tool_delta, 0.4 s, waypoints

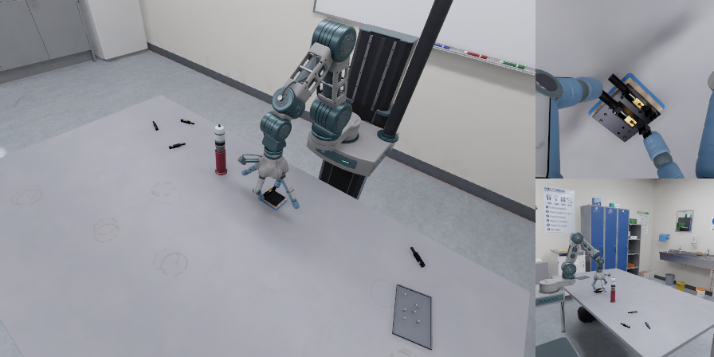R 60 733 745, 1 100 -1, 64 0 77, 66, tips 0 -43 157, 119 0 143, 0 43 157, -115 0 146. Base. Camera 785, 5 67 74, 100 -7 0

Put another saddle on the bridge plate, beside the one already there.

R500501508500500501485t500502500i500500500m500496499r500500500
